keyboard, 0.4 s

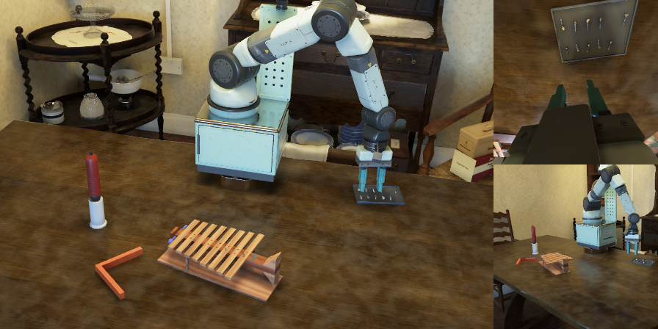R 406 989 1550, 2 99 -11, 100 -1 6, 42. Camera 1072, 2 51 86, 100 -4 0

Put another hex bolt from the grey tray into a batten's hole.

> d50 f37 w38 i8 q1 j1
